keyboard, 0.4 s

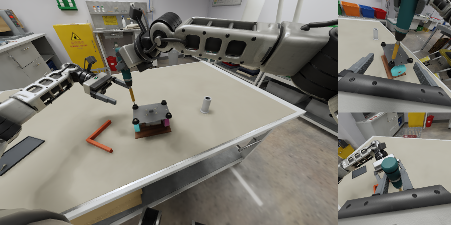R -156 139 400, -73 50 47, 54 0 84, 30. L -201 255 407, 92 34 -21, -22 0 -98, 110. Base. Head 13 42. Camera 424, 0 67 75, 100 0 0

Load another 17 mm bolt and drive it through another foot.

R> f5 s1 x9
